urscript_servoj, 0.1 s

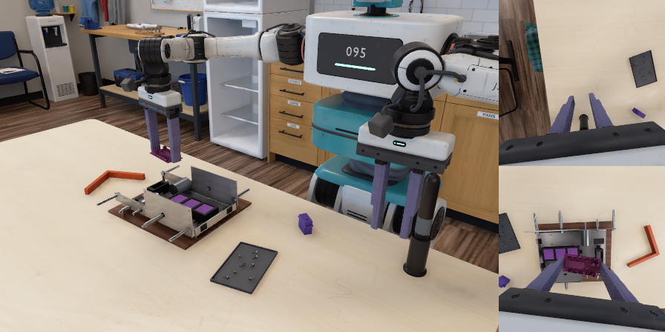R joints 74 72 -68 108 88 -98 40, 414 -379 170, -1 0 -100, -9 -100 0, 89. L joints 89 54 -79 113 93 -100 -114, 415 234 206, 0 0 -100, 10 -100 0, 37. Torso joints 348. Base. Camera 990 442 577, -67 -61 -42, -67 74 -1
servoj([1.2931, 1.2626, -1.1893, 1.8853, 1.5302, -1.7127, 0.7007]) # right
rq_move(79) # right
servoj([1.5483, 0.9362, -1.3709, 1.9799, 1.6297, -1.7420, -1.9967]) # left
rq_move(182) # left
set_torso([0.348])
set_base([0.000, 0.000, 0.0000])

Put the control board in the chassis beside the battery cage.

servoj([1.2722, 1.1328, -1.2064, 1.8582, 1.4802, -1.6917, 0.6977]) # right
rq_move(99) # right
set_base([0.000, 0.000, 0.0003])
